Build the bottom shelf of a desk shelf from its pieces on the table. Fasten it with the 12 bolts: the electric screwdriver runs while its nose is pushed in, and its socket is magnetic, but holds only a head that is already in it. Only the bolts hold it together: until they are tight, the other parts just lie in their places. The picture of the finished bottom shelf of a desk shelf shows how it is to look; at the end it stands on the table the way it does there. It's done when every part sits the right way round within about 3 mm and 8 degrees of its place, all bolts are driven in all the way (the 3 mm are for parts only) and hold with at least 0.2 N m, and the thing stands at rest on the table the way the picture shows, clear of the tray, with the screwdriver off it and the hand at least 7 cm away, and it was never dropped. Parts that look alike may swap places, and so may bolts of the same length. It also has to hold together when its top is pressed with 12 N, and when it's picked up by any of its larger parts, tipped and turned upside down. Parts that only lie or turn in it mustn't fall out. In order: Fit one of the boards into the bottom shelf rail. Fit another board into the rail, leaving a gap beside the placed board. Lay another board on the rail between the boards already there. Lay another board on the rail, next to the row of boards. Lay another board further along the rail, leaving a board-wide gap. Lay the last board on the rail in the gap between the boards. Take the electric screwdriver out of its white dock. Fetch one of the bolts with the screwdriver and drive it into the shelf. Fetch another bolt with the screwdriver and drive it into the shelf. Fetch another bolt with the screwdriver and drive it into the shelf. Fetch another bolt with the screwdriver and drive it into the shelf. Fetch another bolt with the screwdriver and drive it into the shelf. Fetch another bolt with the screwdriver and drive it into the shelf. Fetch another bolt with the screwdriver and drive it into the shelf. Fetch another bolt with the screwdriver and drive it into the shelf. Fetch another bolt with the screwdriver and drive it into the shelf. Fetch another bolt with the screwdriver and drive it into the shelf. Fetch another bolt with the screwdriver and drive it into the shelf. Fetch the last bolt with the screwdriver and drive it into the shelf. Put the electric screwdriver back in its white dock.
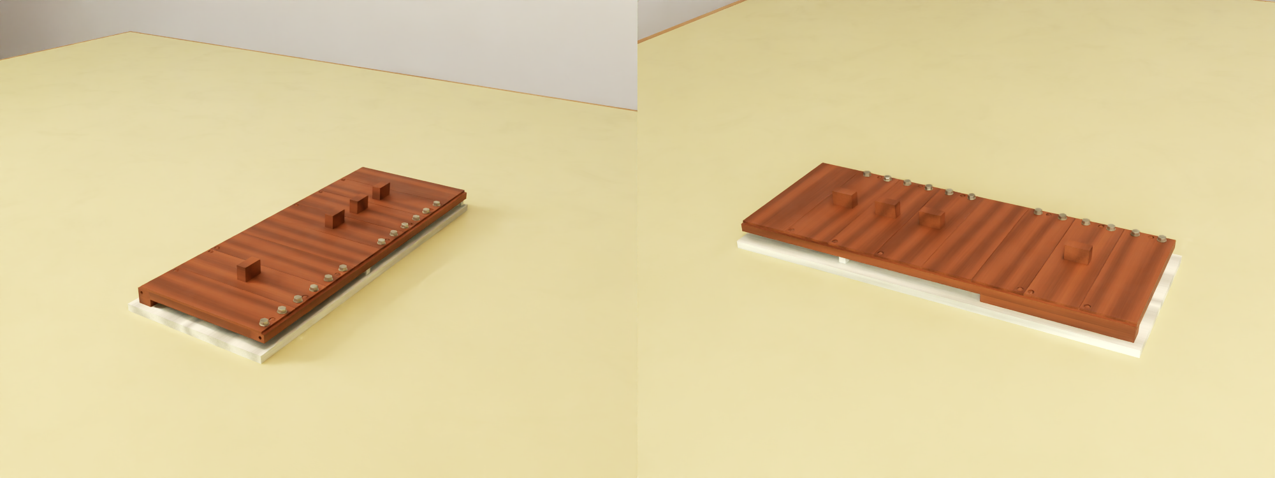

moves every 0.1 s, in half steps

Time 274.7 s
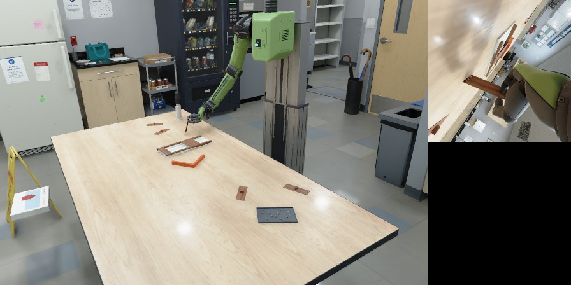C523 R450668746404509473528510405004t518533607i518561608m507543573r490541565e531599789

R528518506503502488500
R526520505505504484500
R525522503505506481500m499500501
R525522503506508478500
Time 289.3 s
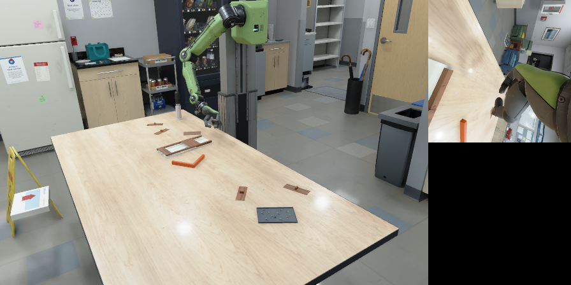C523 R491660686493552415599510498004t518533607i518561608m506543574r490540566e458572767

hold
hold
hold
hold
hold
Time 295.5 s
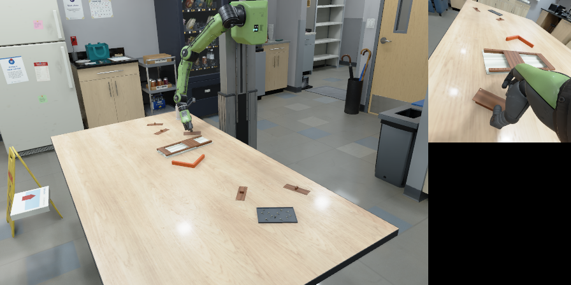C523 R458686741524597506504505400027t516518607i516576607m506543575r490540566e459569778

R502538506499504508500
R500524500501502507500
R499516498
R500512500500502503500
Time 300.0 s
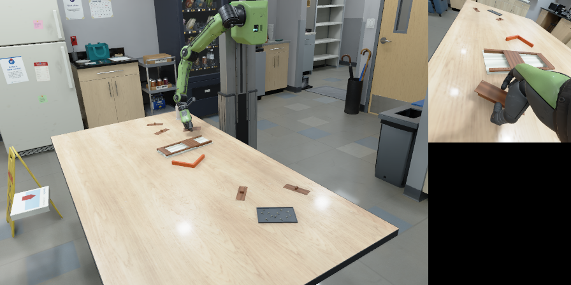C523 R457684742526596507505506400021t516523607i517572607m506544565r490542557e459569778

hold
hold
hold
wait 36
R500494500
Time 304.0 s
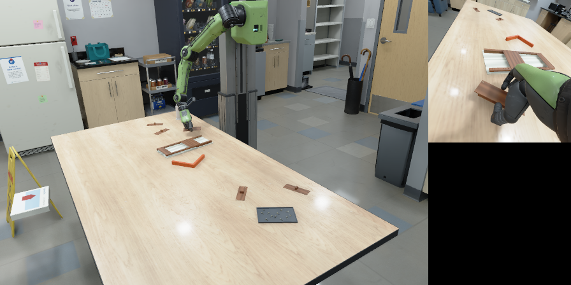C523 R457684742526596507505506400021t516522607i517572607m506544565r490542557e459569778

R500486500502498499500
R499478498503498498500
R500472500505496496500
R513478497502496496500
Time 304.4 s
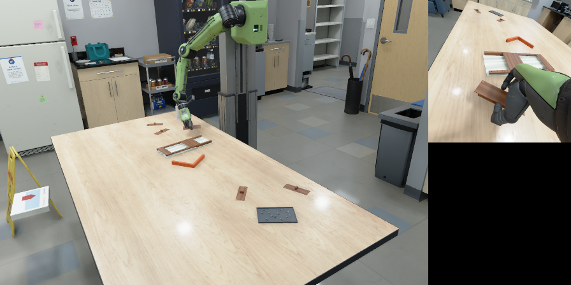C523 R457680742527596509506508401021t516522607i517572607m506544565r490542557e455564778

R534494491496494498500
R554504475492492499500
R566502454488490497500
R570500443486490498500
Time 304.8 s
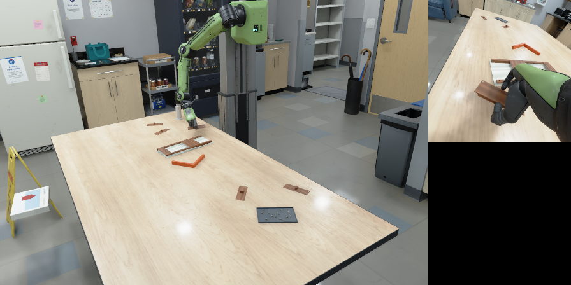C523 R467679736528596506512502401021t516522607i517572607m506544565r490542557e456565779

R572502439486492498500
R573504441486494498500
R573504441486494498500
R574502442486496498500
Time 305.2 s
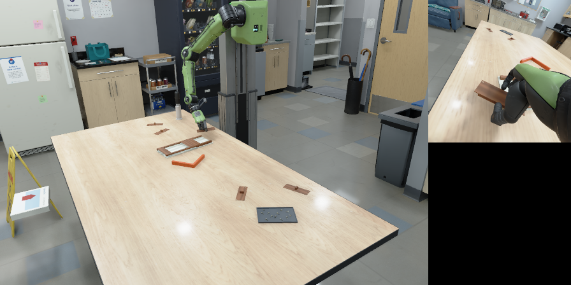C523 R480680725529596499517493402021t516522607i517572607m506544565r490542557e461571778

R575502444487498500500
R574504445488498501500
R573502444490500500500
R573500444490500500500
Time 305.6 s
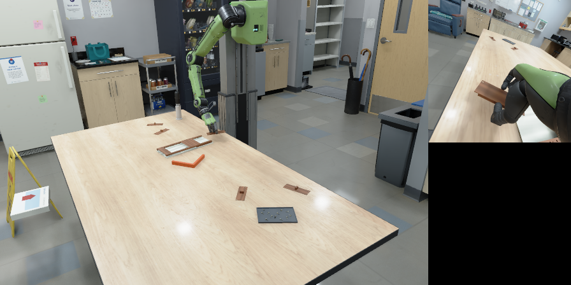C523 R498681712529595490518484403021t516522607i517572607m506544565r490542557e468578777

R575498444491500502500
R577500445493502501500
R577498445494502499500
R577498445496502501500
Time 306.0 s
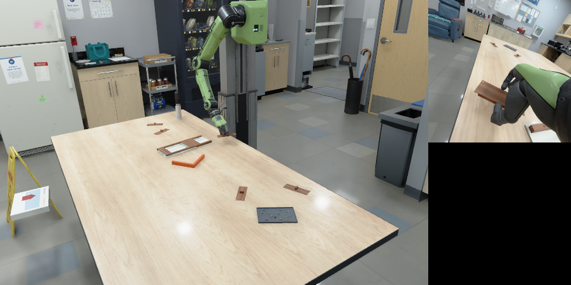C523 R514681699529594484517479404021t516522607i517572607m506544565r490542557e477586774

R578496447497502502500
R579494449
R579496449
R571496455
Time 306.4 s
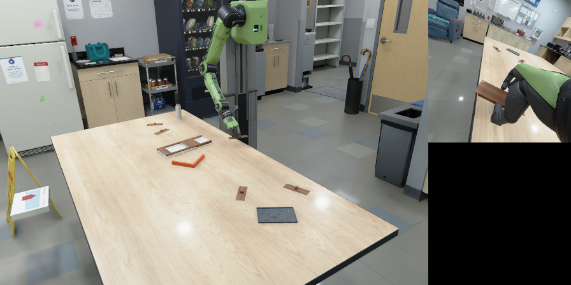C523 R530680688527595482516477404021t516522607i517571607m506544565r490542557e489593770

R559496465501500502500
R537496479
hold
hold
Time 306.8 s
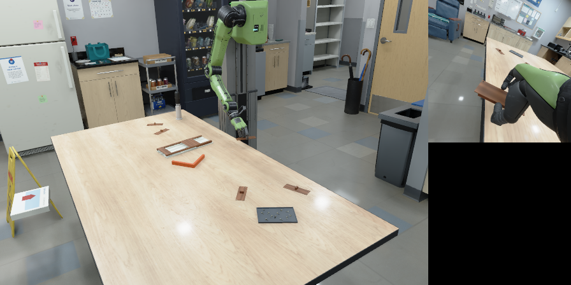C523 R539679683527595483516478404021t516522607i517571607m506544565r490542557e495596767

hold
hold
hold
hold
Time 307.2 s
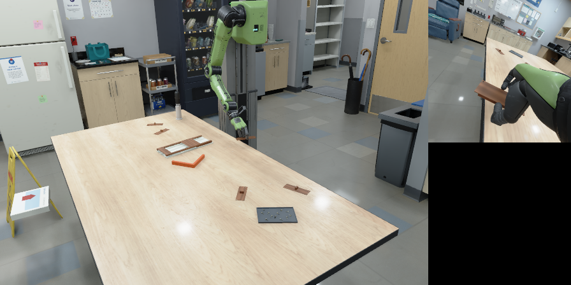C523 R539679683527595483516478404021t516522607i517571607m506544565r490542557e495596767

R500500500 B500500502
R507500499498498501500t501504499 B500500512
R520500500 B500500524
R532498498498496501500 B500500528
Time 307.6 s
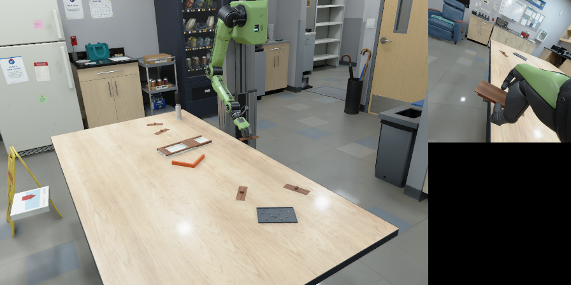C523 R545679683527595483522477405021t517522607i517571607m506544565r490542557e497596765

Rt500504499 B500500518
R497500500500500500500 B506500506
R476500501502502499500 B519500499
R473502498502504499500 B534500499
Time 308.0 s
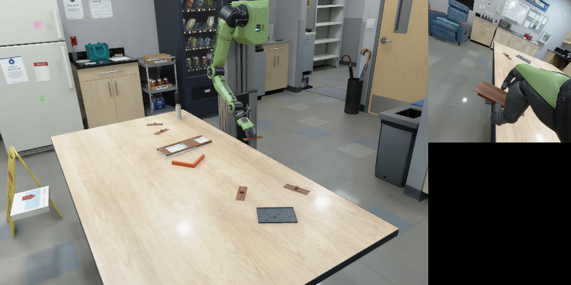C523 R548679680528595484524477406021t517522607i517571607m506544565r490542557e500596761

R488504491 B547500500
R501504492 B556500500
B560500500
B559500500
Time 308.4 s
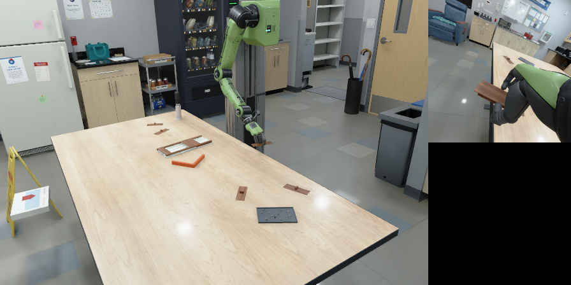C523 R560680658527595484523478405021t517522607i517571607m506544565r490542557e510596742

B553500500
B544500500
B530500500
Rt499504499 B514500500
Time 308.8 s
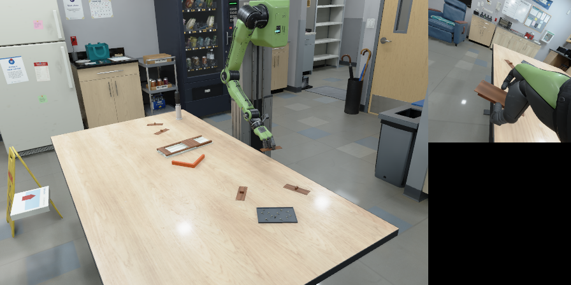C523 R568680644527595485523478405021t517522607i517571607m506544565r490542557e519596726

R494496505 B503500496
R488496507499502498500 B499500489
R480498503502502499500 B500500480
R476502498503504498500t500504499 B500500471
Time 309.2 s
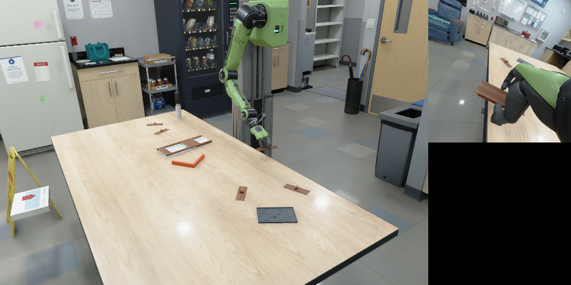C523 R562679645527595483518478404021t516522607i517571607m506544565r490542557e518595727

R474502495503504498500 B500500462
R470502501503504498500 B500500453
R469500506503504498500 B500500446
R471500508503504498500 B500500439
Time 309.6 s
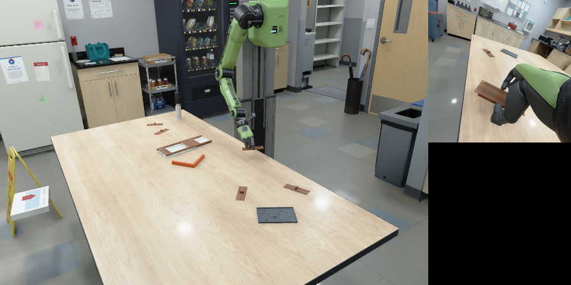C523 R542680649526595481501480402021t516522607i517571607m506544565r490542557e511594734

R475500504502504499500 B500500433
R477502503502504499500 B500500428
R481502505502504499500 B500500423
R482502506502502499500 B500500420
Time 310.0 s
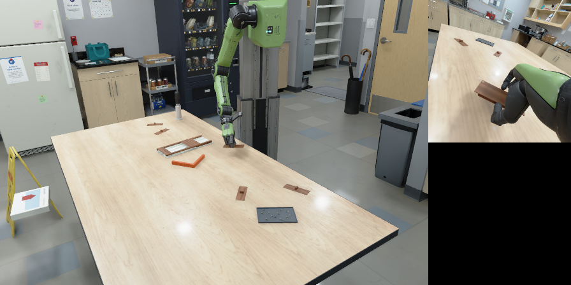C523 R517680659522595477477482404021t516522607i517571607m506544565r490542557e506592748

R486500505502502499500 B500500417
R491500505502502499500 B500500415
R494500502 B500500415
R496500501 B500500416
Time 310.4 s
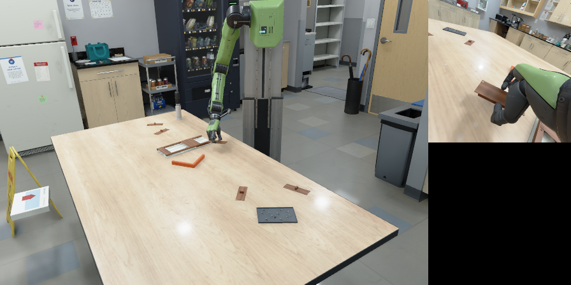C523 R497680675517595473456482412021t516522607i517571607m506544565r490542557e507592765

B500500416
R500500500 B500500418
R503500498 B500500422
R507500492 B500500427
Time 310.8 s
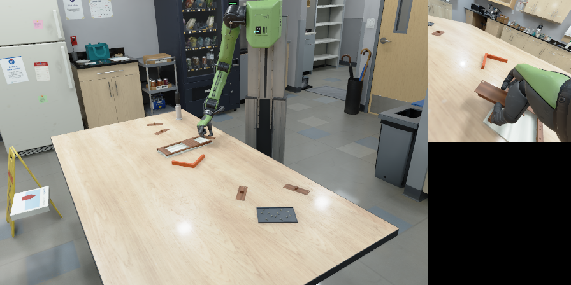C523 R481680697509595469434482427021t516522607i517571607m506544565r490542557e512592780

R509498485500498503500 B500500433
R511498484 B500500439
R512498483500496503500 B500500446
R511500481500496503500 B500500454
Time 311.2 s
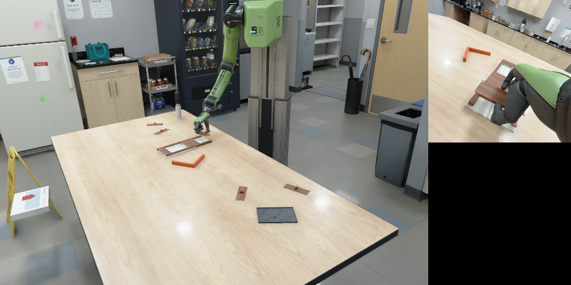C523 R475680710503595468424481437021t516522607i517571607m506544565r490542557e520593788

R511500479500496503500 B500500462
R512500476500496503500 B500500470
R513498475500496503500 B500500479
R512498473501496504500 B500500488
